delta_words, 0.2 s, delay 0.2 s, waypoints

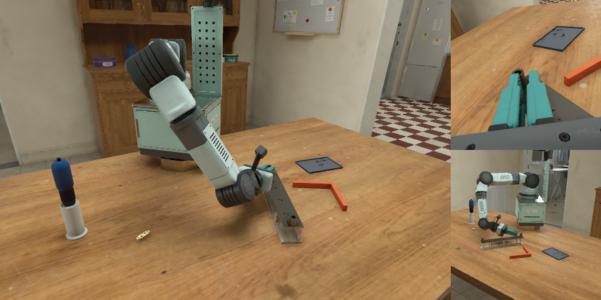R 139 398 764, 49 19 85, 87 0 -50, 10. Camera 472, 1 40 92, 100 -2 0

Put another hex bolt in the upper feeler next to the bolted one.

R right 8 up 11 away 2 ccw 2 tipleft 5
